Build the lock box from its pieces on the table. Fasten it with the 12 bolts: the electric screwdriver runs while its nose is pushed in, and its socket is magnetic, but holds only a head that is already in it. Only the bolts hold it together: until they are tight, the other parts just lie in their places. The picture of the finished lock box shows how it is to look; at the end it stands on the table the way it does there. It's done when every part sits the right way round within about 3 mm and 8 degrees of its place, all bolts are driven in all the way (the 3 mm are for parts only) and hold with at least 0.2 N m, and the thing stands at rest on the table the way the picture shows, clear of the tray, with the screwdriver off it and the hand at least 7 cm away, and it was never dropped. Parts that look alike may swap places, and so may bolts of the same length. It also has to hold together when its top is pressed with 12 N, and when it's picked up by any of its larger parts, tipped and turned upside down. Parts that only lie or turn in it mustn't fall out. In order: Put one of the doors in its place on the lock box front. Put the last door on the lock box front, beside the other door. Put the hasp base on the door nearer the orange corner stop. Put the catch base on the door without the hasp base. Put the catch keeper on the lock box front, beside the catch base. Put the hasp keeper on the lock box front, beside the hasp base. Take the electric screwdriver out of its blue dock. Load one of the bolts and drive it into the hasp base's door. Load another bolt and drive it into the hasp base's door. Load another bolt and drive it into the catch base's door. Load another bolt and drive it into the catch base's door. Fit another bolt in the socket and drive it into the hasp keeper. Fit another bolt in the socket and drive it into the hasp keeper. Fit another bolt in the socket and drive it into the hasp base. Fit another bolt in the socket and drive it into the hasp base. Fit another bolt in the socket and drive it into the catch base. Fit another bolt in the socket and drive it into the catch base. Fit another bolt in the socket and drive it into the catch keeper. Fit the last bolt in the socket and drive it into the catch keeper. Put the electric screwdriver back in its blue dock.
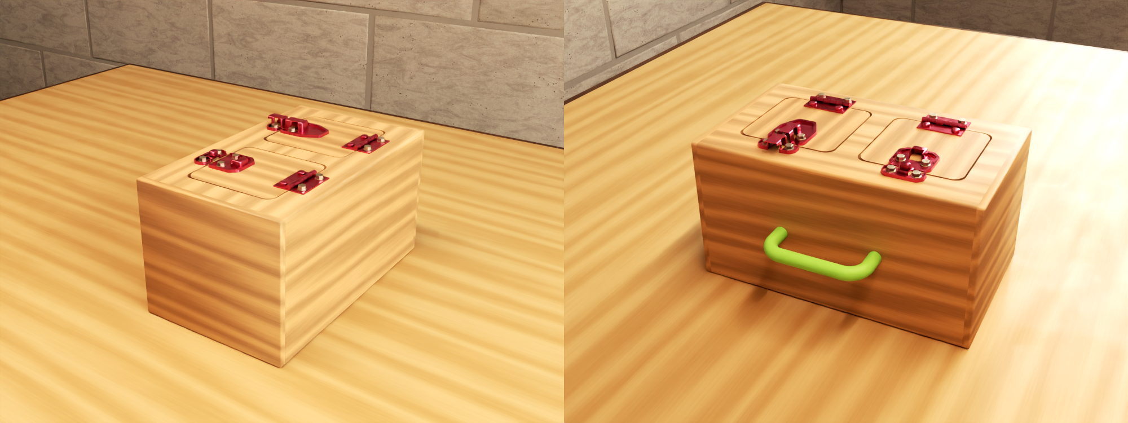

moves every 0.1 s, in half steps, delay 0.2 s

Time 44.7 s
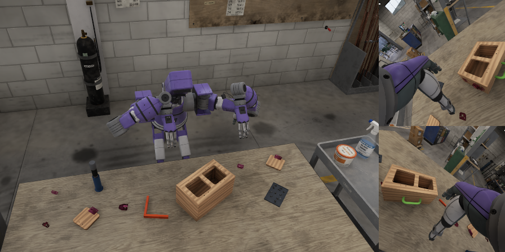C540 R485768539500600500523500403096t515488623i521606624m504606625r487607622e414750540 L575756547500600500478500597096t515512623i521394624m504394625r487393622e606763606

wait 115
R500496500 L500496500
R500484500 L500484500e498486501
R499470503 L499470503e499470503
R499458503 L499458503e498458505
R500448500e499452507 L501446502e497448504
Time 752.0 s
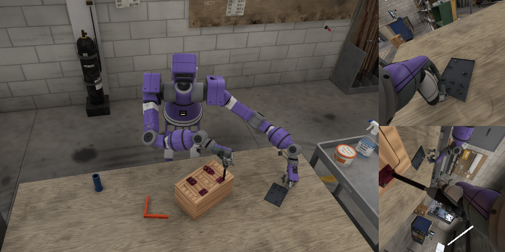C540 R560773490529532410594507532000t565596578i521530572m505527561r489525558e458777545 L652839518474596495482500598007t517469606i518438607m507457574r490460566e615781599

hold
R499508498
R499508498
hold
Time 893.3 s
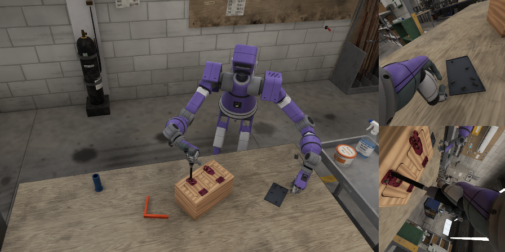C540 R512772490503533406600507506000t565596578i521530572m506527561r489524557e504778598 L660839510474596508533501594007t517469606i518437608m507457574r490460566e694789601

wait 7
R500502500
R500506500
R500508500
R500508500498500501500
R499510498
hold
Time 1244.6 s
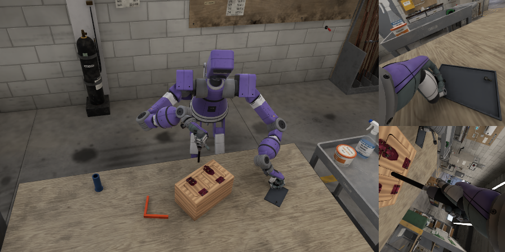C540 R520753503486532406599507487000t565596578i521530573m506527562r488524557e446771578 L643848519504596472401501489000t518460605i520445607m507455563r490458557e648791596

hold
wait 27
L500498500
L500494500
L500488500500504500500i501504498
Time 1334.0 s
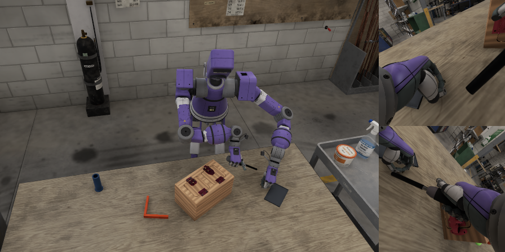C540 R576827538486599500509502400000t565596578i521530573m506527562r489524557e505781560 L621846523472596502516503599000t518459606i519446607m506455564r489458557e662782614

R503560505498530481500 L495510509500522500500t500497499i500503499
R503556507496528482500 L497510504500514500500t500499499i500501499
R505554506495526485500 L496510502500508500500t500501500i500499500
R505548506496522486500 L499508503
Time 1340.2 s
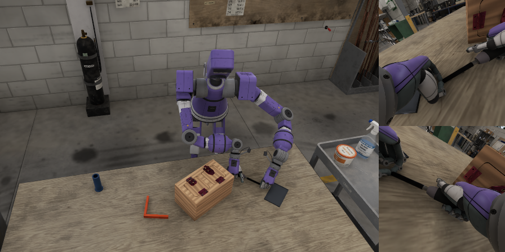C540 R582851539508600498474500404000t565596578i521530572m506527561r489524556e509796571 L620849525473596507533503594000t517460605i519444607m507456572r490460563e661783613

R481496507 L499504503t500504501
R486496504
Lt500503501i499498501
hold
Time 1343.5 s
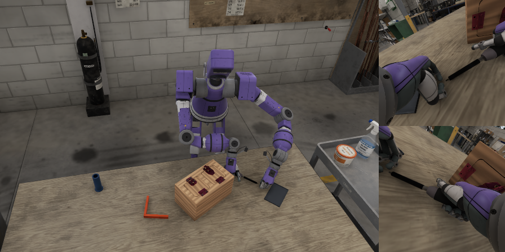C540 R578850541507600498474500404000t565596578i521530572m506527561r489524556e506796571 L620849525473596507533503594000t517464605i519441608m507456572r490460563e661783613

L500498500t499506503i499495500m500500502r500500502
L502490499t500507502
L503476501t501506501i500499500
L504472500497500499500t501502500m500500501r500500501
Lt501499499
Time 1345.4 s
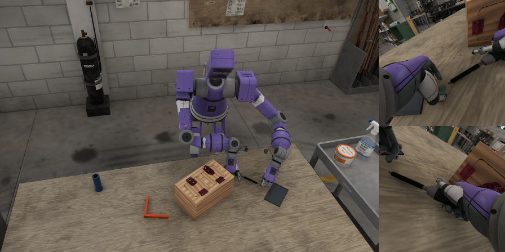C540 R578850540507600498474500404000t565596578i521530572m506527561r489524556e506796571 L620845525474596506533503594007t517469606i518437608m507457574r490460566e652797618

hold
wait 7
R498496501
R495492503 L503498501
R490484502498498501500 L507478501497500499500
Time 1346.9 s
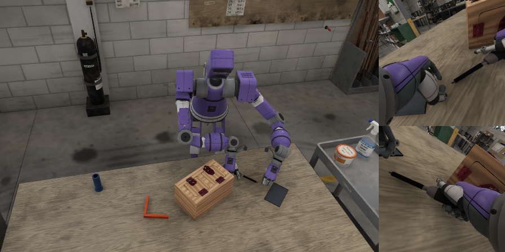C540 R576847541505600498477499403000t565596578i521530572m506527561r489524556e503794569 L622837525475597502533506594007t517469606i518437608m507457574r490460566e655793619

R491450495503472516500 L532402503484502494500
R494448492502470519500 L531402501485502496500
R494446492502468519500 L531400501485502496500
R495448494500468520500 L529402502484502494500
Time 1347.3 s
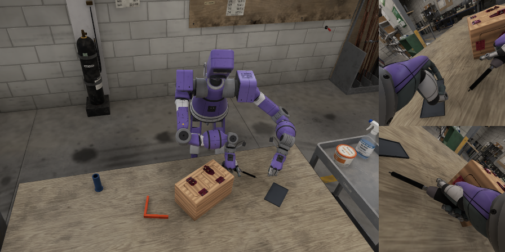C540 R573837540494600501496500400000t565596578i521530572m506527561r489524556e501786563 L629816525479597491535516592007t517469606i518437608m507457574r490460566e662785623

R493448494500470520500 L529402502484502494500
R495448494499470518500e498454477 L530404504485502496500
R495448494497470517500 L530406504485502496500
R493448494495470518500 L527412501487502495500
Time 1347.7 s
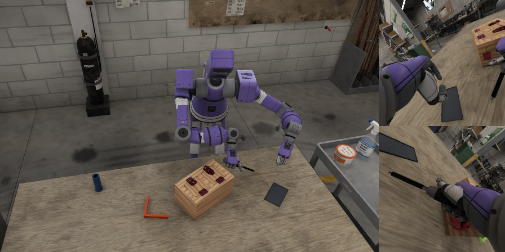C540 R571826538480598498519501402000t565596578i521530572m506527561r489524556e500778558 L636795525483596480537525590007t517469606i518437608m507457574r490460566e666778624

R491448495495470518500 L522428501489502496500
R493448494495470518500 L518446501490500498500
R493448494493470519500 L511466499493500499500
R494450496492470517500e491450485 L504482500
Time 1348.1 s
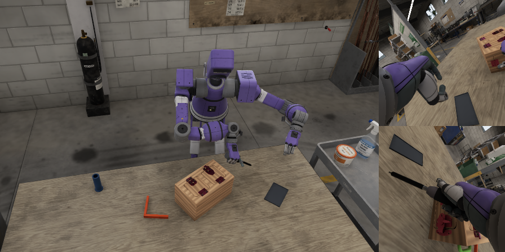C540 R569814537468594487541502409000t565596578i521530572m506527561r489524556e499768555 L641777525486595471539533586007t517469606i518437608m507457574r490460566e668773624

R491448495492470515500
R491450495492470515500
R490450493490470516500
R487452491489470514500
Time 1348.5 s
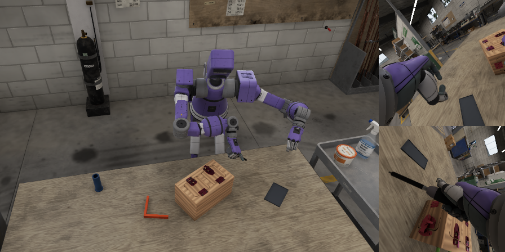C540 R567803535461588473561503420000t565596578i521530572m506527561r489524556e496758552 L642774525486594469539534586007t517469606i518437608m507457574r490460566e669772624

R483454488488470512500
R480454485486470513500
R477456484486470513500
R475458485487470510500e450460506
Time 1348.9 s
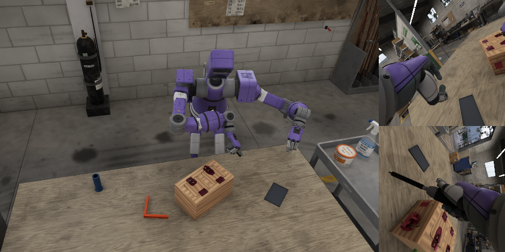C540 R564793532459580456577504436000t565596578i521530572m506527561r489524556e490750551 L642774525486594469539534586007t517469606i518437608m507457574r490460566e669772624

R475458485485468509500
R475458485485468509500
R475460485485470509500
R475458483484470508500
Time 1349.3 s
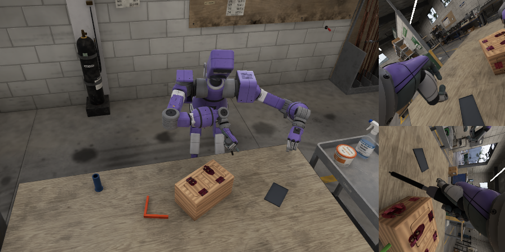C540 R559784528465570438589505456000t565596578i521530572m506527561r489524556e479742553 L642774525486594469539534586007t517469606i518437608m507457574r490460566e669773624

R474458481483470506500
R474458481484470503500
R475458483484470503500e433478536
R473462484484470503500
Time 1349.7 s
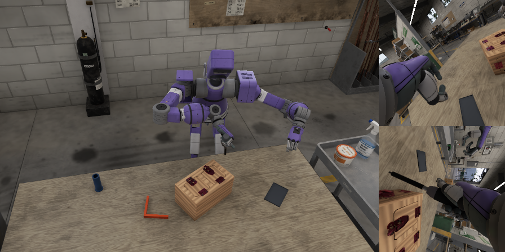C540 R554775524477559423597506476000t565596578i521530572m506527561r489524556e465738558 L642774525486594469539534586007t517469606i518437608m507457574r490460566e669773624

R469466481481468502500
R466474478483468501500
R462480476482470499500
R463492473484472499500
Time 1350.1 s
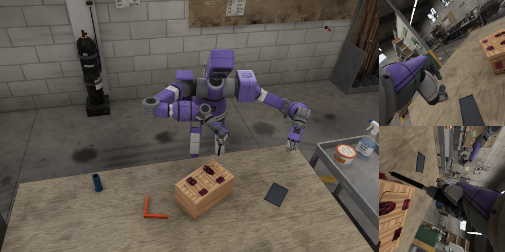C540 R548766519496547412600507499000t565596578i521530572m506527561r489524556e451736568 L642774525486594469539534586007t517469606i518437608m507457574r490460566e668772624

R463504473486474498500
R469508477488478499500
R476510482490484498500
R487508491495490498500
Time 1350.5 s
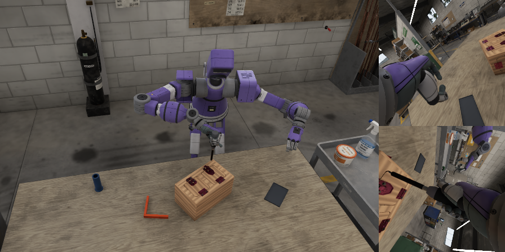C540 R541765514514536408598507518000t565596578i521530572m506527561r489524556e440738578 L642774525486594469539534586007t517469606i518437608m507457574r490460566e668772624

R494510496
hold
R500502500
R500500500
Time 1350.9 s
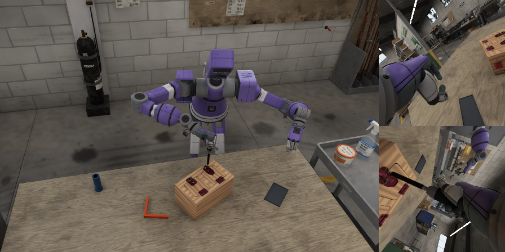C540 R539767512520532408597507524000t565596578i521530572m506527561r489524556e439739580 L642774525486594469539534586007t517469606i518437608m507457574r490460566e668772624

hold
hold
hold
hold
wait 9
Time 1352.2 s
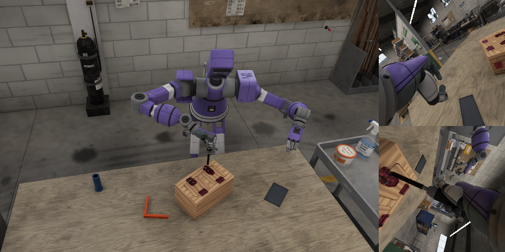C540 R539767511520533408597507524000t565596578i521530572m506527561r489524556e439739580 L642774525486594469539534586007t517469606i518437608m507457574r490460566e668772624

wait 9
R500502500
R502504499
R502508499
R503508501
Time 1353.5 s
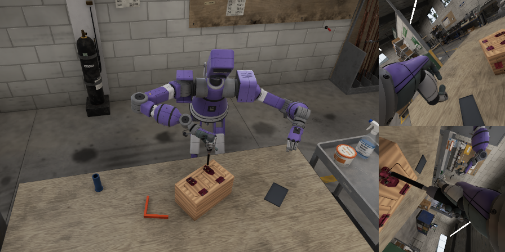C540 R539767511520533408597507524000t565596578i521530572m506527561r489524556e439740580 L642774525486594469539534586007t517469606i518437608m507457574r490460566e668772624

R501508502
R501506502
R500508500
R500506500
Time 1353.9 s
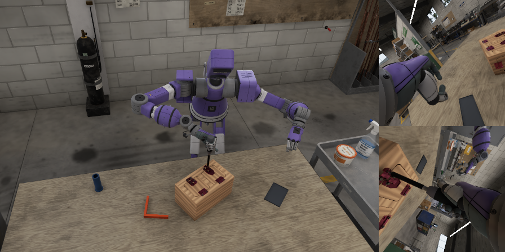C540 R539769511520533408597507524000t565596578i521530572m506527561r489524556e439741579 L642774525486594469539534586007t517469606i518437608m507457574r490460566e668772624

R500506500
hold
R501504502
R501504502
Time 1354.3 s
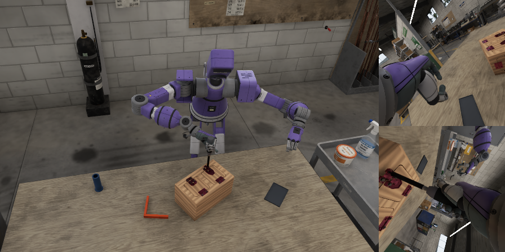C540 R539771511520533408597507524000t565596578i521530572m506527561r489524556e439742579 L642774525486594469539534586007t517469606i518437608m507457574r490460566e668772624

R501504502
R500504500
R498504501
R500498500
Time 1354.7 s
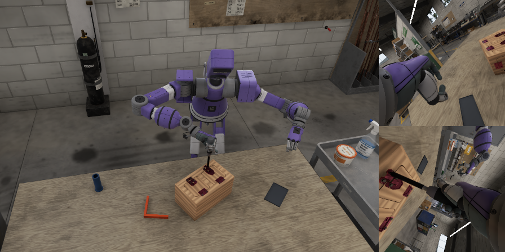C540 R539772511520533408597507524000t565596578i521530572m506527561r489524556e439743579 L642774525486594469539534586007t517469606i518437608m507457574r490460566e668772624

R500498500
hold
hold
hold
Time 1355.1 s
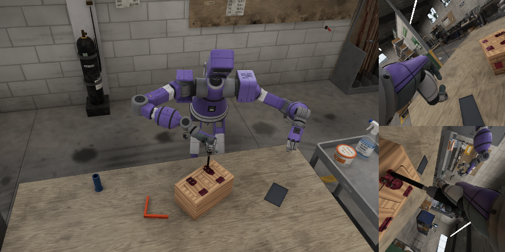C540 R539772511520533408597507524000t565596578i521530572m506527561r489524556e439743579 L642774525486594469539534586007t517469606i518437608m507457574r490460566e668772624

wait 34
R499500503
R499502503
R498502501
R499502498
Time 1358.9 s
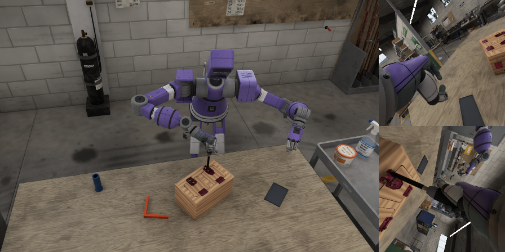C540 R539772512520533408597507524000t565596578i521530572m506527561r489524556e439743579 L642774525486594469539534586007t517469606i518437608m507457574r490460566e668772624

R501502497
hold
R502502499
R503502501
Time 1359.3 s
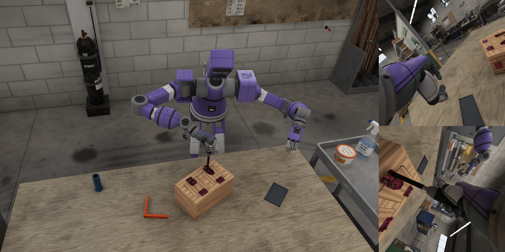C540 R539772511520533408597507524000t565596578i521530572m506527561r489524556e439743579 L642774525486594469539534586007t517469606i518437608m507457574r490460566e668772624

R502500504
R500500504
R497500504
R496500502
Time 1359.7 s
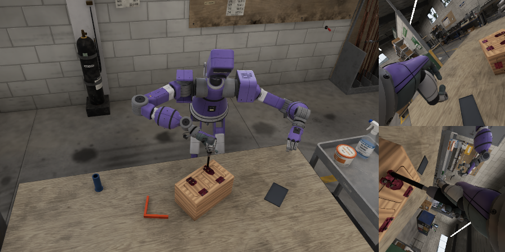C540 R539772512520533408597507524000t565596578i521530572m506527561r489524556e439743579 L642774525486594469539534586007t517469606i518437608m507457574r490460566e668772624

R497500499
R498500496
R500500496
R503498496
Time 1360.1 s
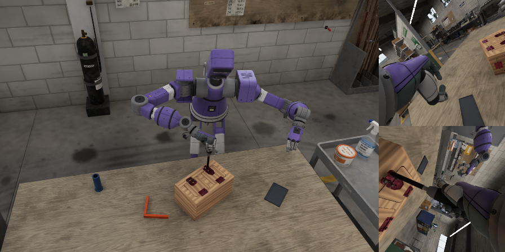C540 R539772512520533408597507524000t565596578i521530572m506527561r489524556e439743580 L642774525486594469539534586007t517469606i518437608m507457574r490460566e668772624

R504498498
R504498500
R504500505i500500495
R503500505
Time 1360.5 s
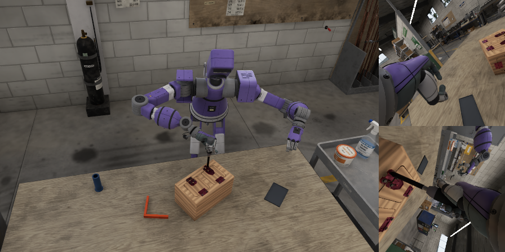C540 R539772511520533408597507524000t565596578i521530572m506527561r489524556e439743579 L642774525486594469539534586007t517469606i518437608m507457574r490460566e668772624

R499500503
R496500500
hold
hold
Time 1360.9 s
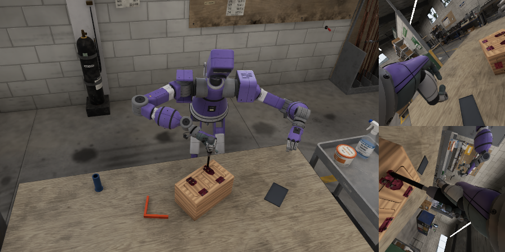C540 R539772512520533408597507524000t565596578i521530572m506527561r489524556e439743579 L642774525486594469539534586007t517469606i518437608m507457574r490460566e668772624

hold
hold
Re498554505
R500500500
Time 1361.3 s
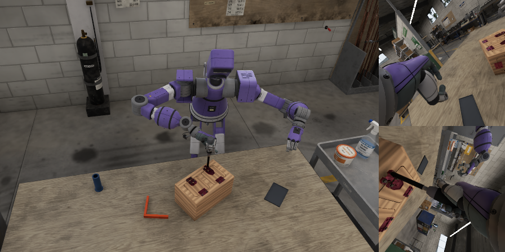C540 R539772512520533408597507524000t565596578i521530572m506527561r489524556e439743579 L642774525486594469539534586007t517469606i518437608m507457574r490460566e668772624

hold
hold
hold
hold
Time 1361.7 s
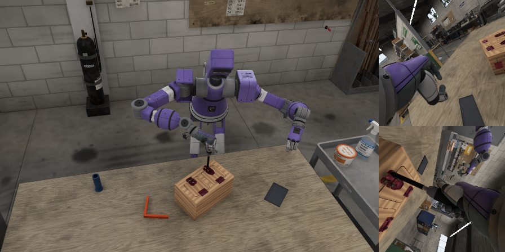C540 R539772512520533408597507524000t565596578i521530572m506527561r489524556e439750580 L642774525486594469539534586007t517469606i518437608m507457574r490460566e668772624

hold
hold
hold
hold
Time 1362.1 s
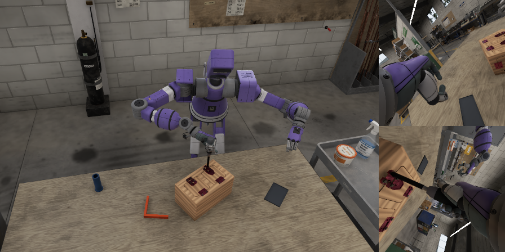C540 R539772512520533408597507524000t565596578i521530572m506527561r489524556e439750580 L642774525486594469539534586007t517469606i518437608m507457574r490460566e668772624

hold
hold
R500502500
R500506500
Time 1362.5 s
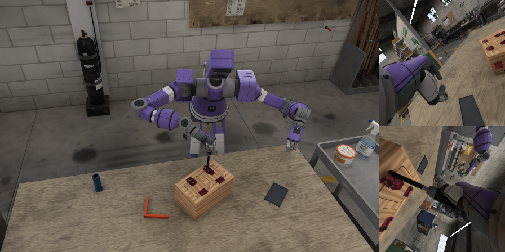C540 R539772512520533408597507524000t565596578i521530572m506527561r489524556e439750580 L642774525486594469539534586007t517469606i518437608m507457574r490460566e668772624

R500508500500500500500
hold
R500508500
R499508498497500499500
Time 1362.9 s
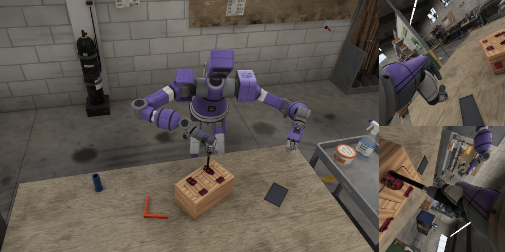C540 R539772512520533408597507524000t565596578i521530572m506527561r488524556e439750580 L642774525486594469539534586007t517469606i518437608m507457574r490460566e668772624

hold
R499506498
hold
R499508498
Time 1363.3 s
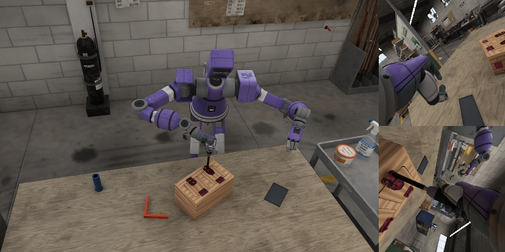C540 R539773512521532408597507524000t565596578i521530572m506527561r488524556e439751580 L642774525486594469539534586007t517469606i518437608m507457574r490460566e668772624

hold
hold
hold
hold
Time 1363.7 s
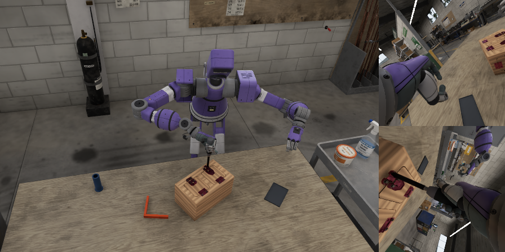C540 R539773512521532408597507524000t565596578i521530572m506527561r488524556e439751580 L642774525486594469539534586007t517469606i518437608m507457574r490460566e668772624

R499508498
hold
hold
hold
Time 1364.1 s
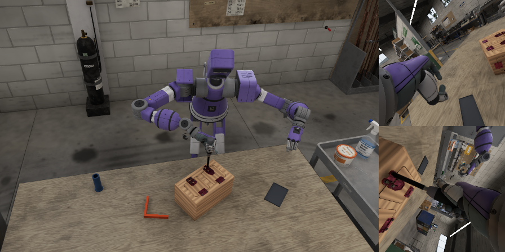C540 R539773512521532408597507524000t565596578i521530572m506527561r488524556e439751580 L642774525486594469539534586007t517469606i518437608m507457574r490460566e668772624

hold
hold
R499508498
hold
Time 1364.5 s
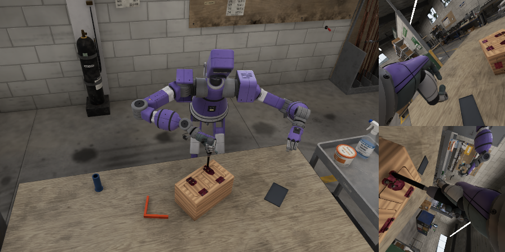C540 R539773512521532408597507524000t565596578i521530572m506527561r488524556e439751580 L642774525486594469539534586007t517469606i518437608m507457574r490460566e668772624

hold
hold
hold
R500508500
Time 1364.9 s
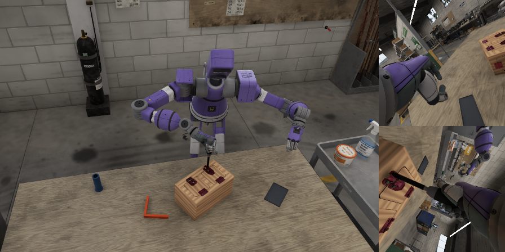C540 R539773512521532408597507524000t565596578i521530572m506527561r488524556e439751580 L642774525486594469539534586007t517469606i518437608m507457574r490460566e668772624

hold
hold
hold
R499508498
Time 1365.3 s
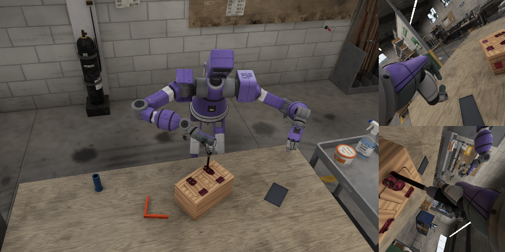C540 R539774512521532408597507524000t565596578i521530572m506527561r488524557e439751580 L642774525486594469539534586007t517469606i518437608m507457574r490460566e668772624

hold
hold
hold
hold
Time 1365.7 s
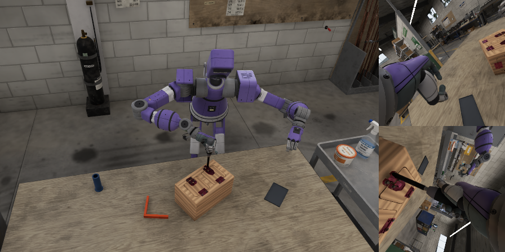C540 R539774512521532408597507524000t565596578i521530572m506527561r488524557e439751580 L642774525486594469539534586007t517469606i518437608m507457574r490460566e668772624

hold
hold
hold
Re505568511
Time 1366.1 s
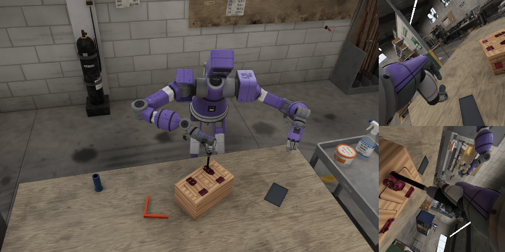C540 R539774512521532408597507524000t565596578i521530572m506527561r488524557e439751580 L642774525486594469539534586007t517469606i518437608m507457574r490460566e668772624

hold
hold
hold
hold
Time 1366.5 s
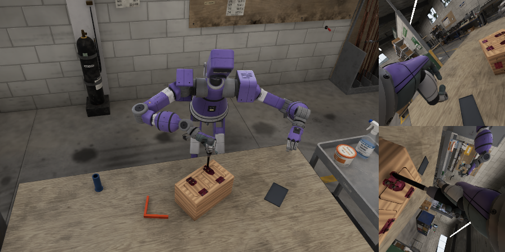C540 R539774512521532408597507524000t565596578i521530572m506527561r488524556e440759581 L642774525486594469539534586007t517469606i518437608m507457574r490460566e668772624

hold
hold
hold
hold
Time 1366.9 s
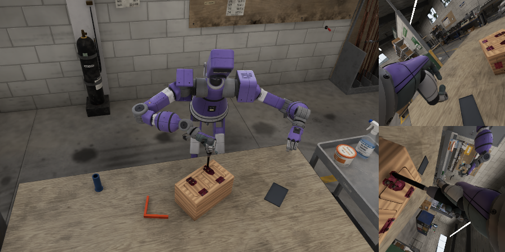C540 R539774512521532408597507524000t565596578i521530572m506527561r488524556e440759581 L642774525486594469539534586007t517469606i518437608m507457574r490460566e668772624

hold
hold
hold
hold
